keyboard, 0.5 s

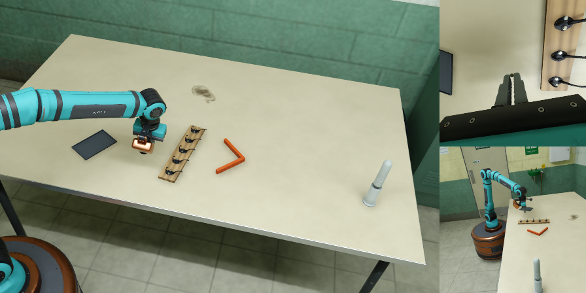R -202 1119 1106, -9 99 9, 98 11 -19, 7. Base. Camera 1199, 4 71 71, 100 -5 0

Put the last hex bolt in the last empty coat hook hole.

> d69 f7 s19 i10 e7 l8
